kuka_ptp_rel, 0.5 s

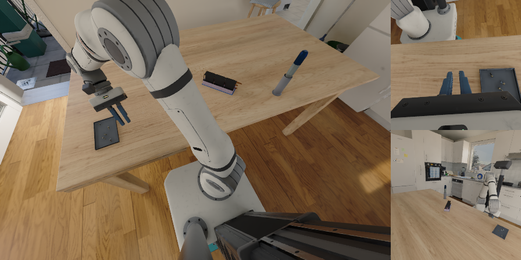R joints -36 27 95 12 95 -152, 371 284 838, -59 -18 -79, -13 98 -12, 14. Torso joints 266. Base. Camera -13 127 1281, 48 -18 -86, -35 -94 0

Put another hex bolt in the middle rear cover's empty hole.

PTP_REL {A1 -6.99, A2 8.01, A3 -8.75, A4 7.03, A5 9.74, A6 -5.06}
